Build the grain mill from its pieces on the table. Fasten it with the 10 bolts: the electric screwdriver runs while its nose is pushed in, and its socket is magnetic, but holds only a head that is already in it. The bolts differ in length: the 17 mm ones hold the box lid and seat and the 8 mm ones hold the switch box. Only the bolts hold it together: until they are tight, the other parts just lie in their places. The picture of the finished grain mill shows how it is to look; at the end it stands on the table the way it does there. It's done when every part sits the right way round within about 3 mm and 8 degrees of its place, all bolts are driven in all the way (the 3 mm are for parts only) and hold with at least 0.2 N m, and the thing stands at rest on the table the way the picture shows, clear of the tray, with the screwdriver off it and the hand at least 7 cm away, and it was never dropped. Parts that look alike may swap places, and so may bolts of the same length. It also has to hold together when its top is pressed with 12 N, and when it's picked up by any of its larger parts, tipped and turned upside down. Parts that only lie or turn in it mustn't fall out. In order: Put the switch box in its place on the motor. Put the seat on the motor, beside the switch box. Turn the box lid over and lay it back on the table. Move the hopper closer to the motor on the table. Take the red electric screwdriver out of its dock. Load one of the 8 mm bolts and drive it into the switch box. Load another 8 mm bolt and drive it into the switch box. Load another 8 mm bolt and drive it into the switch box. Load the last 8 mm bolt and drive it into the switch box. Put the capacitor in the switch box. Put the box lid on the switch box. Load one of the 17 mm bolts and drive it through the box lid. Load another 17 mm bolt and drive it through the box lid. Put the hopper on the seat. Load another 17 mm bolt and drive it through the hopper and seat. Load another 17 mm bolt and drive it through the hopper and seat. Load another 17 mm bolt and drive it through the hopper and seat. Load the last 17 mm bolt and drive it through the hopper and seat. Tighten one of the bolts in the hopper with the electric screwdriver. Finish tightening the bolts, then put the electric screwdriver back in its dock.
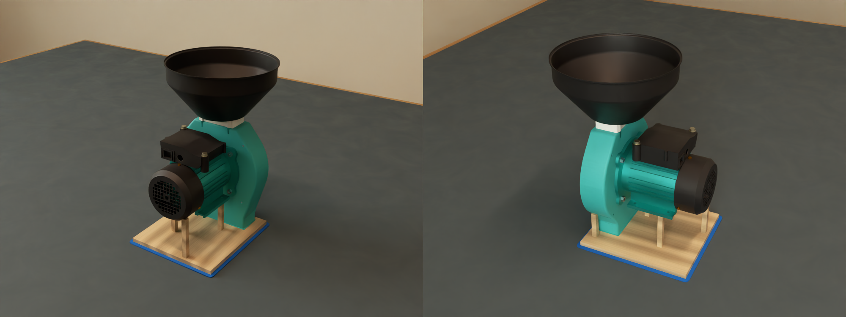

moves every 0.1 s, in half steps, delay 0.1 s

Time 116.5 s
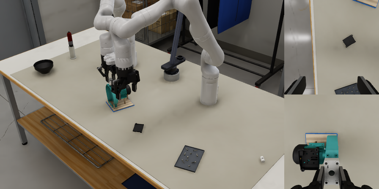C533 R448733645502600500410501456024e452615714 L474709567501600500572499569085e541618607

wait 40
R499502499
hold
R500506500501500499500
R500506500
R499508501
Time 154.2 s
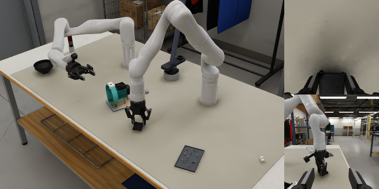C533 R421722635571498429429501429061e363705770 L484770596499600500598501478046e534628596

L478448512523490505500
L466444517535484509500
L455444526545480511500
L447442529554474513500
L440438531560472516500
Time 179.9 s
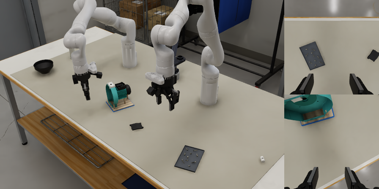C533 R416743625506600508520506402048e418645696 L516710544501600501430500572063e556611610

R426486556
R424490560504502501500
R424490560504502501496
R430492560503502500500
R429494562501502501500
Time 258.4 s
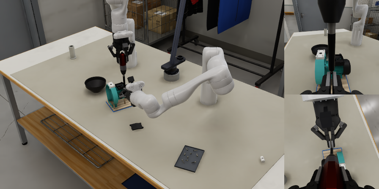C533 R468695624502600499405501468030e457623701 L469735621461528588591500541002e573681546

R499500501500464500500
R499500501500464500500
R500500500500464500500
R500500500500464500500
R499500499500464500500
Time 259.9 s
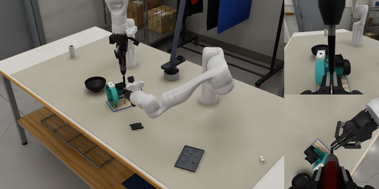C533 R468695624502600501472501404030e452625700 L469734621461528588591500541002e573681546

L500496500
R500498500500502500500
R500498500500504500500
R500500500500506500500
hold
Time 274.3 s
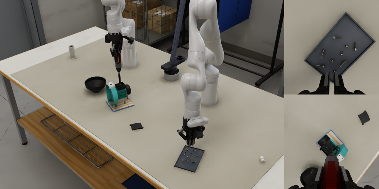C533 R460704647502600501472502404030e449610724 L546761543499600501404499471007e558620591

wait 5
R500500500
R500502500
R500506500
R499512499
R499514499
R499516499
R500514500
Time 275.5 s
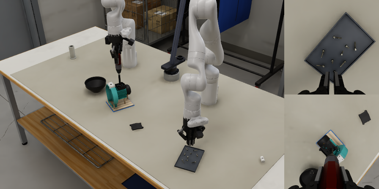C533 R460707647502600501472502404030e449611723 L546761543499600501404499471007e558620591

R499514501
R500510500
R500508500
hold
R500502500
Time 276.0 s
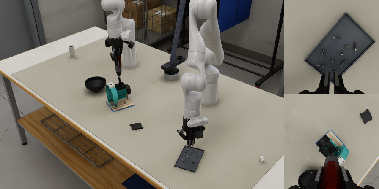C533 R460710647502600501472502404030e449611723 L546761543499600501404499471007e558620591

R500500500
hold
R500500500
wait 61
R500500500
R500502500
R500506500
R500508500
R500512500
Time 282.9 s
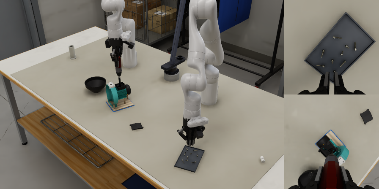C533 R460710647502600501472502404030e449611723 L546761543499600501404499471007e558620591

R500512500
R500512500
R500512500
hold
hold
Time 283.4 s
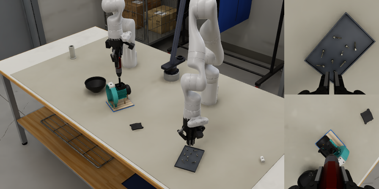C533 R460711647502600501473502404030e449611722 L546761543499600501404499471007e558620591

hold
hold
hold
hold
hold
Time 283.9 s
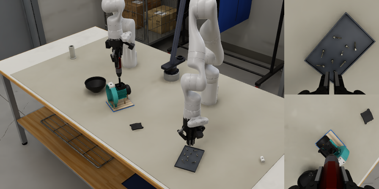C533 R460711647502600501473502404030e449611722 L546761543499600501404499471007e558620591

hold
L500504500
L500512500
L500522500
L499526499500498500500
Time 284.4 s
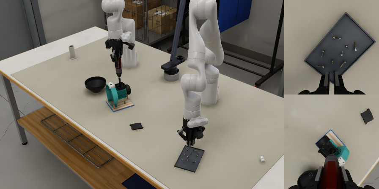C533 R460711647502600501473502404030e449611722 L545763543499600501404499471007e558621590

L499530499
L497532500501498499500
L497530500
L497524500500498500500
L499518499
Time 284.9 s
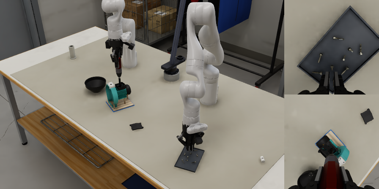C533 R460711647502600501473502404030e449611722 L545770543500600502405500470007e555625586

L500514500
L500510500
L500506500500500500493
hold
hold
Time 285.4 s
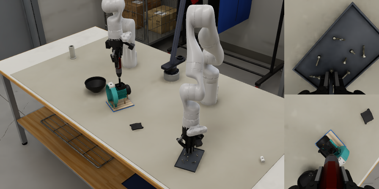C533 R460712647502600501473502404030e449611722 L545773543500600501405500469007e555626584

hold
hold
hold
R500506500500502500500
hold
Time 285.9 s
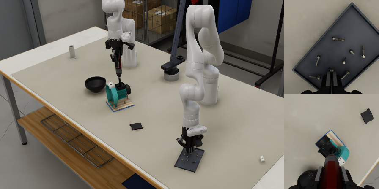C533 R460712647502600501473502404030e449611722 L545773542500600501405500469002e555626584

hold
hold
hold
hold
hold
Le487504502
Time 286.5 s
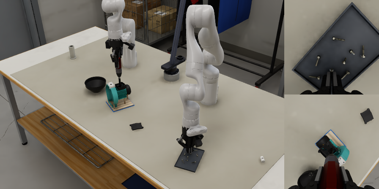C533 R460712647502600501472502404030e449611722 L545773542500600501405500469002e555626584

hold
hold
hold
R500506500
R500504500
R500500500
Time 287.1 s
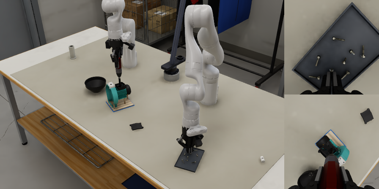C533 R460711647502600501472502404030e449611722 L545773542500600501405500469002e553626585

R500500500
R500498500
R500496500
hold
R500494500
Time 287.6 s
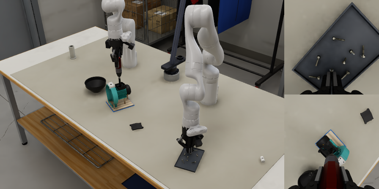C533 R460711647502600501472502404030e449611722 L545773542500600501405500469002e553626585

hold
R500496500
hold
R500500500
R500502500
R500504500
R500508500
R500510500
hold
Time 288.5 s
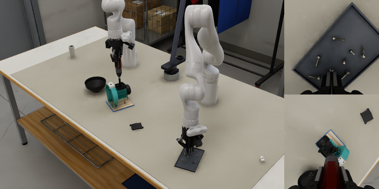C533 R460711647502600501472502404030e449611722 L545773542500600501405500469002e553626585

R500510500
hold
hold
hold
hold
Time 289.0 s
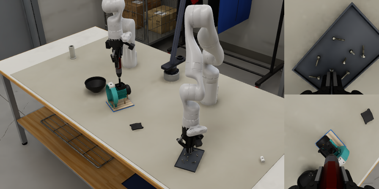C533 R460712647502600501473502404030e449611722 L545773542500600501405500469002e553626585

hold
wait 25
Re490502499
hold
hold
hold
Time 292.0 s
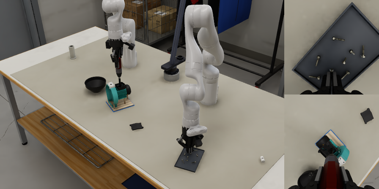C533 R460712647501600501472502404030e448612722 L545773542500600501405500469002e553626585

hold
hold
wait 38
L501504501
R500504500 L501500501
R500500500 L501494501
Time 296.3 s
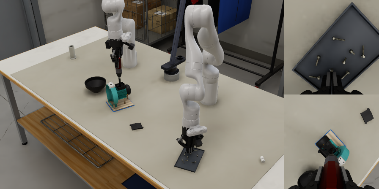C533 R460712647502600501472502404030e448612722 L545773542500600501405500469002e553626585

R499492501 L497484506501506501500
R500482500 L489474509503514503500
R501464496 L479470519510524504500
R504448484 L471472527513532507500
R511444472 L462474539517542511500
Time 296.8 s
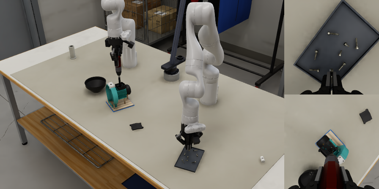C533 R459708647502600501472501404030e448611723 L543769545498600504402499479002e556624587

R515444456 L455478549519552515500
R520446439 L450482554520556520500
R523454428 L447484554520558522500
R524468429 L447484554520558525500
R522482437 L447484554517558528500
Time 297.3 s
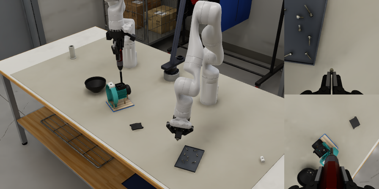C533 R464693632502600501472502404030e452619707 L529762558490596525405483528002e564624583

R516498452 L450484554516556529500
R512508467 L450484554516554532500
R505514483 L450484552516554535500
R503514494 L448484553515554537500
R501508499 L447484555512552539500
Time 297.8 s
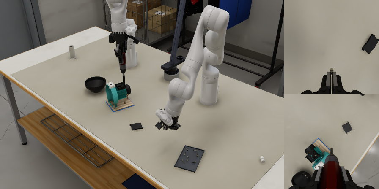C533 R467693623502600501472502404030e454625699 L517758571482589542434457562002e569629577

L447484554512548542500
R500496500 L448486556511546544500
L448484553509546545500
L447482554508546547500
L448482553508542549500
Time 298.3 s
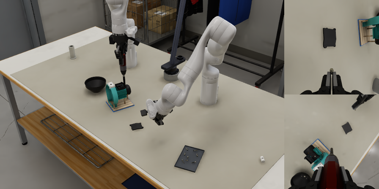C533 R468695623502600501472502404030e454625700 L503754585475576560487436576002e574638567

L448482556508540552500
L450482552506538554500
L448482553506536554500
L450482552505534555500
L450482552504532557500
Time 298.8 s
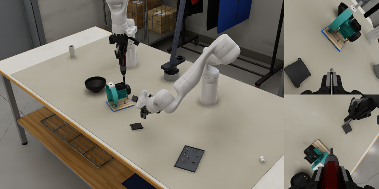C533 R468695623502600501472502404030e454625700 L489749600468559574544440567002e577654556

L450480552502530558500
L447480552502526558500
L447482552502522558500
L454484547502518555500
L461484540501516548500
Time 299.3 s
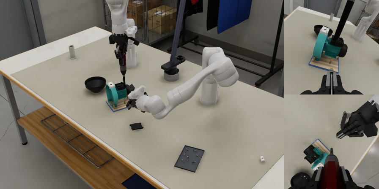C533 R468695623502600501472502404030e454625700 L475743614463539584583473549002e576676547

L471488530501510537500
L481490523502508527500
L490494510
hold
L500500500
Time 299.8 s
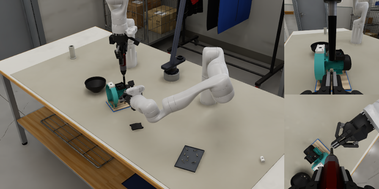C533 R468695623502600501472502404030e454625700 L468740621461527588591500540002e574690545

L501502501499500501500
hold
hold
hold
hold
hold
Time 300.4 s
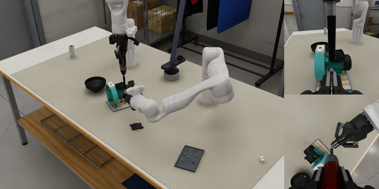C533 R468695623502600501472502404030e454625700 L468740621461527588591500540002e574690544

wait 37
L500498500
L500494500
L500490500
L501486499
L501484499
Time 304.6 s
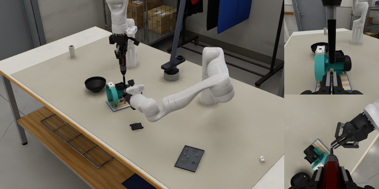C533 R468695623502600501472502404030e454625700 L469738621461527588591500540002e574689545

L501482499
L500484500
R500498500500502500500 L500486500
R500498500500508500500 L500490500
R500498500500512500500 L500494500
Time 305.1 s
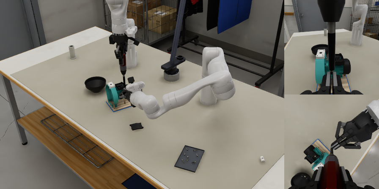C533 R468695623502600501471502404030e454625700 L469735621461528588591500540002e575686545

R499498501500520500500
R500500500500526500500 L500498500
R500500500500532500500
R500500500501534501500
R500500500500536500500
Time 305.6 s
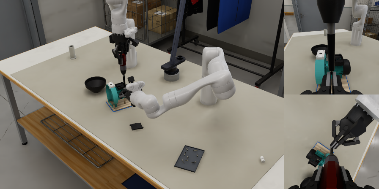C533 R468694623502600501450502413030e455624700 L469735621461528588591500540002e575686545

R500500500500536500500 L499498501
R500500500500536500500
R500500500500536500500
R500502500500536500500
R500502500500536500500
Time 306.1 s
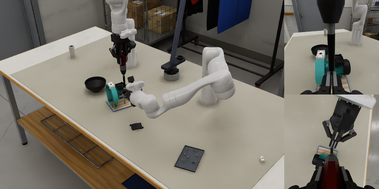C533 R468694623502600500425502434030e457624700 L469734621461528588591500540002e575686545

R501500501500536500500
R500500500500536500500
R500500500500536500500
R500502500500536500500
R500502500500534500500
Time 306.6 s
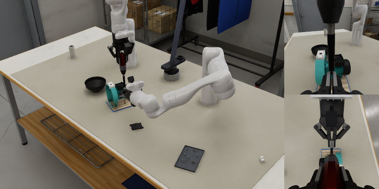C533 R468694624502600500407502462030e458624700 L469734621461528588591500540002e575686545

R501500499500532500500
R501500499500528500500 L500496500
R501500499500522500500
R500502500499512499500 L500494500
R500502500
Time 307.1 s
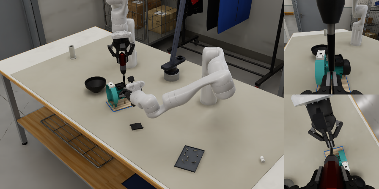C533 R468694624502600500401502486030e460624700 L469734621461528588591500540002e575686545

R500502500499496499500 L500494500
R500502500500494500500
R500504500500494500500
R500504500500496500500
L500498500
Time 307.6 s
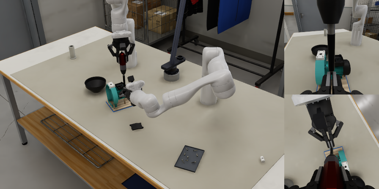C533 R468694624502600499401502484030e460623701 L469734621461528588591500540002e575685545

hold
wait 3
Re509496503 Le506518497
hold
hold
hold
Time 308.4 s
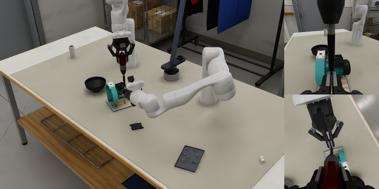C533 R468694624502600499401502484030e461623701 L469734621461528588591500540002e575687545

L500498500
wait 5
L500500500
L500506500
L500512500
L500518500
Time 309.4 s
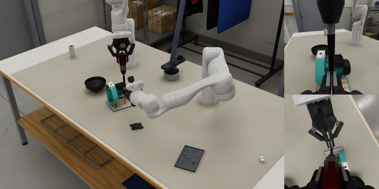C533 R468695624502600499401502484030e461623701 L469735621461528588591500540002e575688545

L500522500
L501524499
L501522499
L500518497
hold
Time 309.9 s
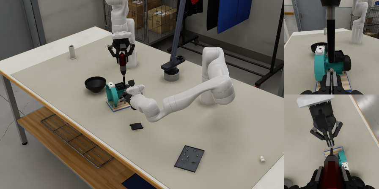C533 R468695624502600499401502483030e461623701 L469740621461527588591500540002e575692544

hold
hold
hold
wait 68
L499496501
L499494501
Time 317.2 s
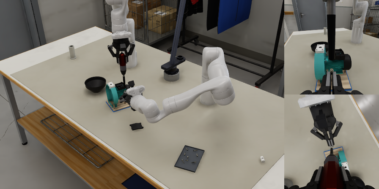C533 R468695624502600499401502483030e461623701 L469740621461527588591500540002e575692544

L501488501
L501486501
L500482500
L500482500
R500498500500498500500 L500484500
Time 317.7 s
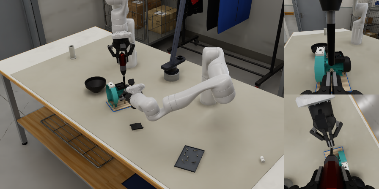C533 R468695624502600499401502483030e461623701 L469737621461527588591500541002e575690544

R500498500500496500500 L500488500
R500498500500492500500 L499492499
R500498500500486500500 L500494500
R500498500500478500500
R500500500500472500500
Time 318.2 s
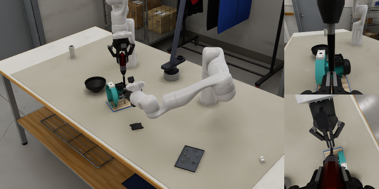C533 R468695624502600499403502477030e461623701 L469735621461528588591500540002e575688545

R500500500500468500500
R499500501499466499500
R500500500499464499500
R499500499500464500500
R501500499501464501500
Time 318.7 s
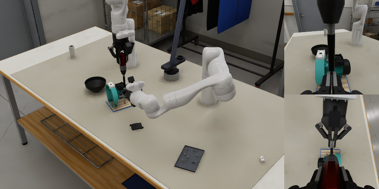C533 R468695624503600499413502450030e459623701 L469735621461527588591500541002e575688545

R500500500500464500500
R499498501499464499500
R500498500499464499500
R500498500500464500500 L500500500
R500498500500464500500
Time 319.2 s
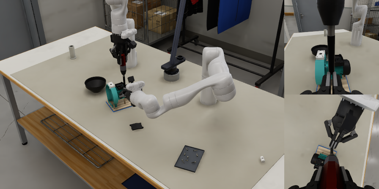C533 R468695624502600500434502425030e458623701 L469734621461527588591500540002e575688545

R500498500500464500500
R500498500500464500500
R500498500500466500500
R500498500500468500500
R500498500500474500500 L500498500
